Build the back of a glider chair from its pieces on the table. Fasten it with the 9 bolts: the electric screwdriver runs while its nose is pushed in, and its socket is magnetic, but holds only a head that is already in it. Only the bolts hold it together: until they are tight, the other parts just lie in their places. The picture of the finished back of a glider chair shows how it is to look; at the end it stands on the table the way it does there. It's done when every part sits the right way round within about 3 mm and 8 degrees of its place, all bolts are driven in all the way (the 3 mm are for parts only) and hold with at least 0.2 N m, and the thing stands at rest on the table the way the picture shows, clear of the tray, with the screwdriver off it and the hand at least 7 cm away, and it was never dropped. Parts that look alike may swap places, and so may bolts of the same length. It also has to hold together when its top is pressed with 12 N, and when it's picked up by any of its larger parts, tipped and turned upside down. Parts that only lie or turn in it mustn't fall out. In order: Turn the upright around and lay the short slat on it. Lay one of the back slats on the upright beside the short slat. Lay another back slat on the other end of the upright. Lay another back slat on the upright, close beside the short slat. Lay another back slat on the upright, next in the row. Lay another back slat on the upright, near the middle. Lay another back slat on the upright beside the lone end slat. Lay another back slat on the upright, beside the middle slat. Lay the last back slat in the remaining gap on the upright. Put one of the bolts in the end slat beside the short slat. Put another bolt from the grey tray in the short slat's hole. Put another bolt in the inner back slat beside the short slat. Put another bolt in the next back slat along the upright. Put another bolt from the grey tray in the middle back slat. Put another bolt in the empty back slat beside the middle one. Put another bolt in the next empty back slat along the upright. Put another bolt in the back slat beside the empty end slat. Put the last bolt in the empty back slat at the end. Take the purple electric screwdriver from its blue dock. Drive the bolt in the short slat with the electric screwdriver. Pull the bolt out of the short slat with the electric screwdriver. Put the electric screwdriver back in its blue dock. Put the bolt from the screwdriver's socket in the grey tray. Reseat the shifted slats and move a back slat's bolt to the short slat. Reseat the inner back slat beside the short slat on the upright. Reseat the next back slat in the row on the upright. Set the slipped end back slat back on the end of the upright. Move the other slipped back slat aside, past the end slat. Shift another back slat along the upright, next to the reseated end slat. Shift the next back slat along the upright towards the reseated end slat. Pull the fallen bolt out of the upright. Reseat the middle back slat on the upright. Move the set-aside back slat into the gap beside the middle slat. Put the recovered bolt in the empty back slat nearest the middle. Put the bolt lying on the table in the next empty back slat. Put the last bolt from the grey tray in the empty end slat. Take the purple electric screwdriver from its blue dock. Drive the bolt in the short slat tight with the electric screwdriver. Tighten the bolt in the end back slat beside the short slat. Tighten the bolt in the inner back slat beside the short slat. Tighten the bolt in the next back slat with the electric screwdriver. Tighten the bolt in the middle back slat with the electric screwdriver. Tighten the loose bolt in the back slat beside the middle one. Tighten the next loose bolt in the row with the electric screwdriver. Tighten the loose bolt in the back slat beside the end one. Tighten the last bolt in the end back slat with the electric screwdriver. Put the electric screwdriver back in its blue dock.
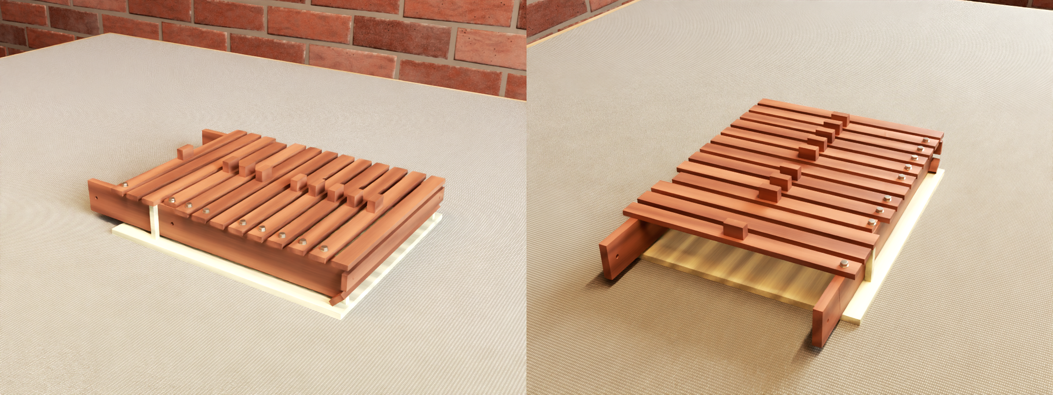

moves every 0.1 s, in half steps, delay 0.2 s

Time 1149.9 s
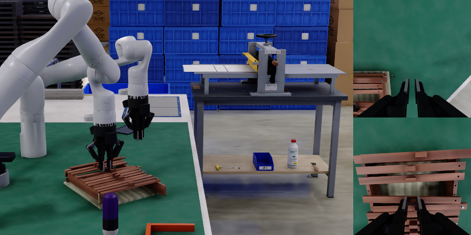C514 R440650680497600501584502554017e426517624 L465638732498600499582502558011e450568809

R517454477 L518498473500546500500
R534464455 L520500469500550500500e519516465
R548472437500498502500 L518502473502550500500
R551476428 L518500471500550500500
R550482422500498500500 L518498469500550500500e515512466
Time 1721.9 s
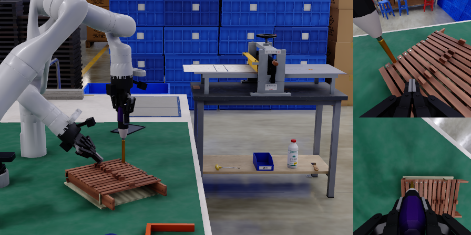C514 R453615703502600503559501419034e422516633 L432647690571570502493510401000e394516705

hold
hold
hold
hold
hold
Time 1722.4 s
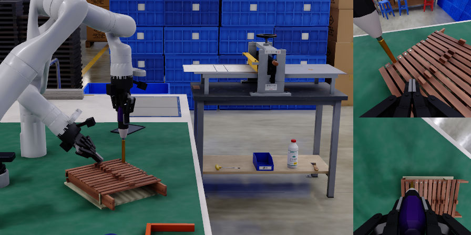C514 R453615703502600503559501419034e422516633 L432647690571570502493510401000e394516705

hold
hold
hold
hold
hold
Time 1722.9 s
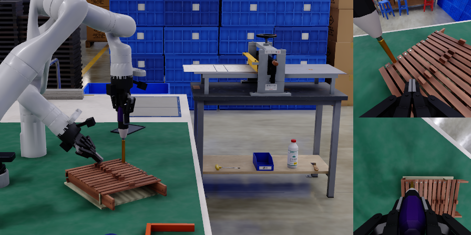C514 R453615703502600503559501419034e422516633 L432647690571570502493510401000e394516705

hold
hold
hold
hold
hold
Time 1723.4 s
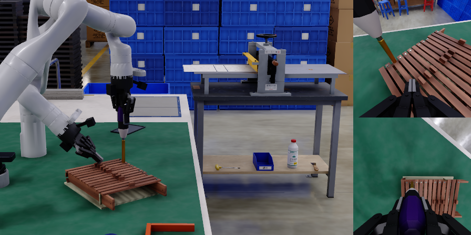C514 R453615703502600503559501419034e422516633 L432647690571570502493510401000e394516705

hold
hold
hold
hold
hold
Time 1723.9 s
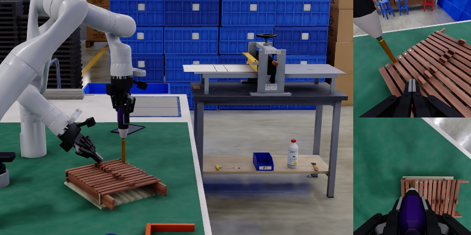C514 R453615703502600503559501419034e422516633 L432647690571570502493510401000e394516705

hold
hold
hold
hold
hold
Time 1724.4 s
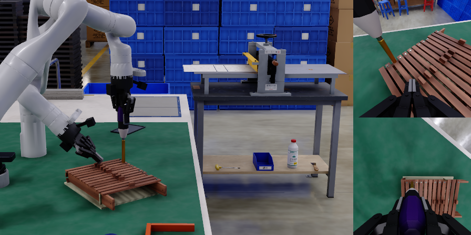C514 R453615703502600503559501419034e422516633 L432647690571570502493510401000e394516705

hold
hold
hold
hold
hold
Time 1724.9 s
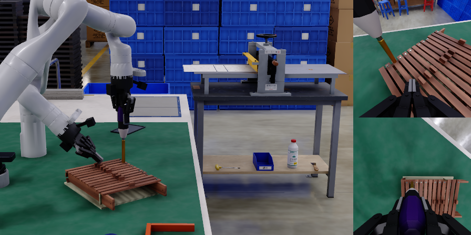C514 R453615703502600503559501419034e422516633 L432647690571570502493510401000e394516705

hold
hold
hold
hold
hold
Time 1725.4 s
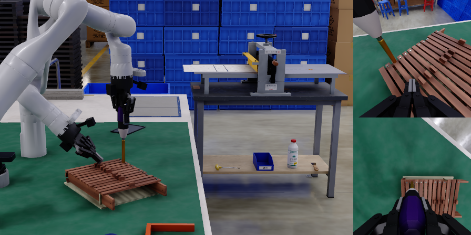C514 R453615703502600503559501419034e422516633 L432647690571570502493510401000e394516705

hold
hold
hold
hold
hold
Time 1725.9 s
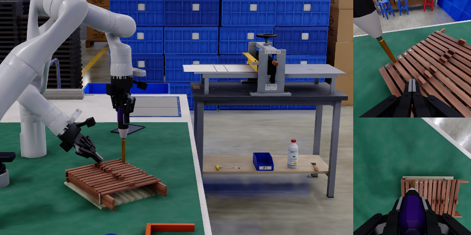C514 R453615703502600503559501419034e422516633 L432647690571570502493510401000e394516705

hold
R500508500
R502504500 L500508500
R502498500 L500512500
R500494500
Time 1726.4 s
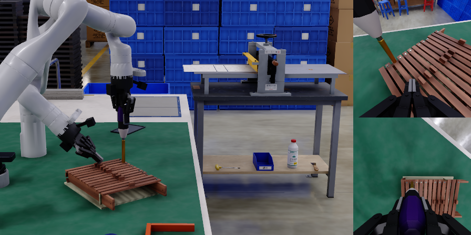C514 R453615703502600503559501419034e422516633 L432647690571570502493510401000e394516705

R498490500
R498476502
R497466506498500498500
R490468514495500495500
R482486517493500493500 L500508500
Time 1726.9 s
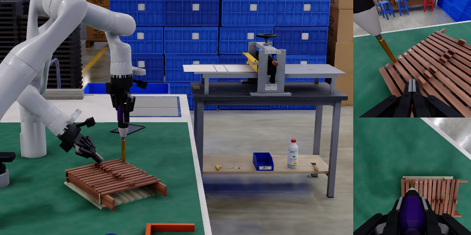C514 R453614703502600503559501419034e421516633 L432647690572570502494510401000e394516704

R484494516493500493500 L500498500
R489498512495500495500 L499490504
R495504507 L493488511
R498504500 L488492518
L487498520
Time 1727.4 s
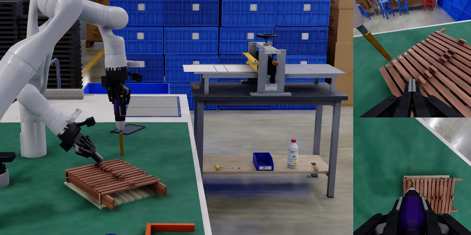C514 R450609707507600498558494419034e417515638 L432646691571570503493510401000e393515705

R500498500 L490502516
L493506509
L498510502
L500508500
L500508500
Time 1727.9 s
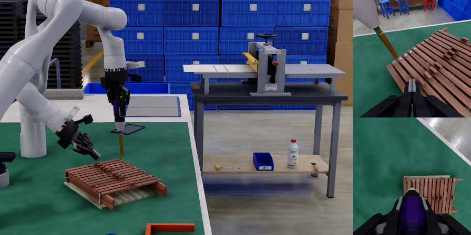C514 R450610707508600498558494419034e417515638 L430646695571570502493510401000e392514706

L500506500
L500508502
L500510502
hold
hold
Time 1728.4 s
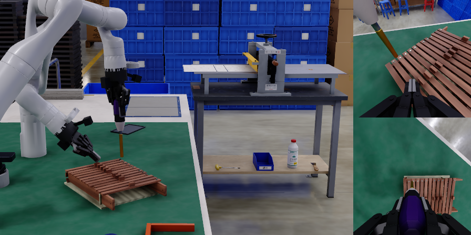C514 R450610707508600498558494419034e417515638 L429647695571570502494510401000e392515704

hold
hold
hold
hold
hold
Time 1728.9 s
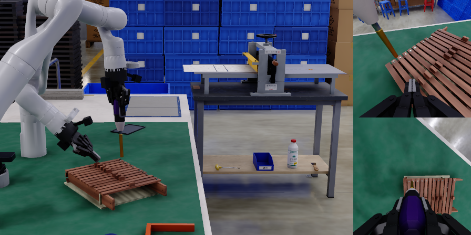C514 R450610707508600498558494419034e417515638 L429647695572570502494510401000e392515704

hold
hold
hold
hold
hold
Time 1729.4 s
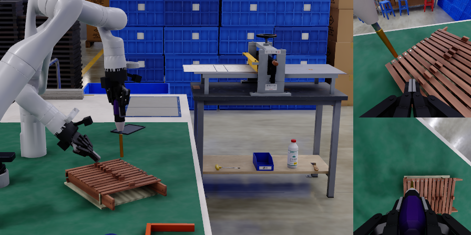C514 R450610707508600498558494419034e417515638 L429647695572570502494510401000e392515704

hold
hold
hold
hold
hold
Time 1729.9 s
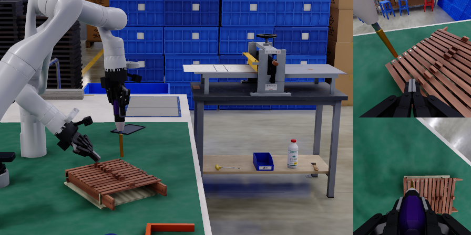C514 R450610707508600498558494419034e417515638 L429647695572570502494510401000e392515704

hold
hold
hold
hold
hold
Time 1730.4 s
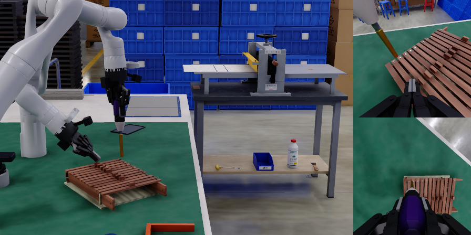C514 R450610707508600498558494419034e417515638 L429647695572570502494510401000e392515704

hold
hold
hold
hold
hold
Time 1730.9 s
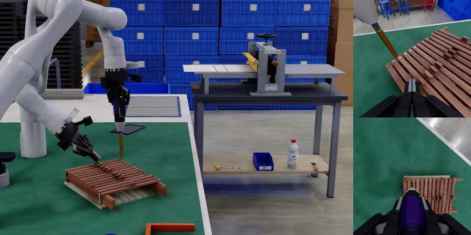C514 R450610707508600498558494419034e417515638 L429647695572570502494510401000e392515704

hold
hold
hold
hold
hold
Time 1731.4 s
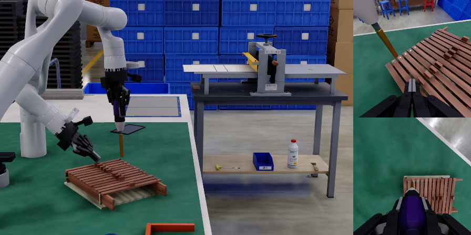C514 R450610707508600498558494419034e417515638 L429647695572570502494510401000e392515704

hold
hold
hold
hold
hold
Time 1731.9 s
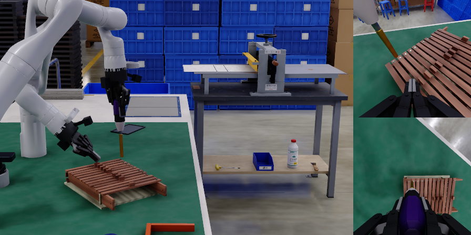C514 R450610707508600498558494419034e417515638 L429647695572570502494510401000e392515704

hold
hold
hold
hold
hold
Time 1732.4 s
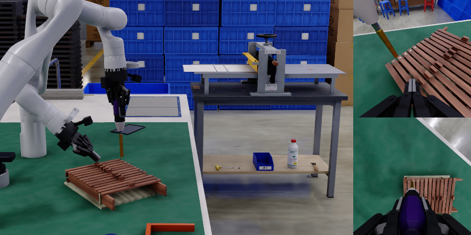C514 R450610707508600498558494419034e417515638 L429647695572570502494510401000e392515704

hold
hold
hold
hold
hold
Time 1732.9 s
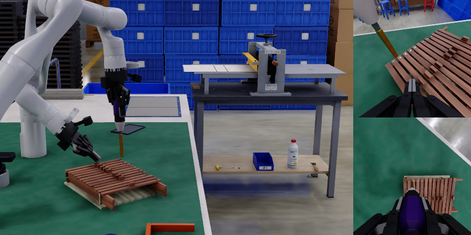C514 R450610707508600498558494419034e417515638 L429647695572570502494510401000e392515704

hold
hold
hold
hold
hold
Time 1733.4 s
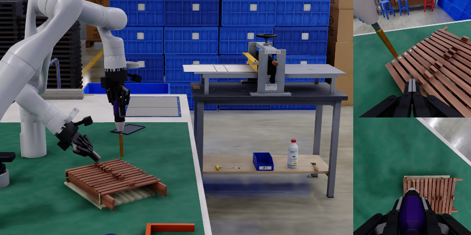C514 R450610707508600498558494419034e417515638 L429647695572570502494510401000e392515704

hold
hold
hold
hold
hold
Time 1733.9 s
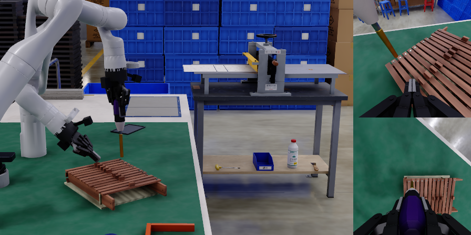C514 R450610707508600498558494419034e417515638 L429647695572570502494510401000e392515704

hold
hold
hold
hold
hold
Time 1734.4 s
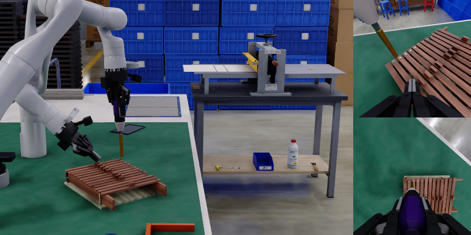C514 R450610707508600498558494419034e417515638 L429647695572570502494510401000e392515704

hold
hold
hold
hold
hold
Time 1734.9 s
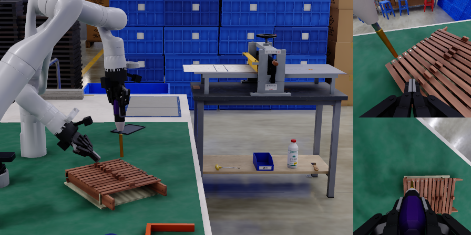C514 R450610707508600498558494419034e417515638 L429647695572570502494510401000e392515704

hold
hold
hold
hold
hold
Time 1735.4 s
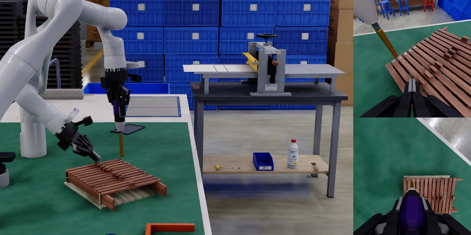C514 R450610707508600498558494419034e417515638 L429647695572570502494510401000e392515704

R498500502
R493502509
R490506514
R490504514
R495504509
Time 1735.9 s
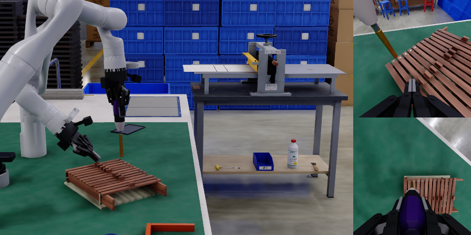C514 R449610708508600498558494419034e417516639 L429647695572570502494510401000e392515704

R497502505
R498504502
R500502500
R500504500
hold
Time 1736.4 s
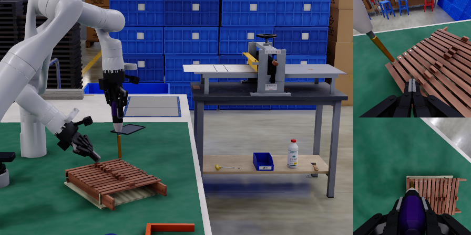C514 R448611710508600498558494419034e417516641 L429647695572570502494510401000e392515704

R502502500
R500502500
hold
R500502500
hold
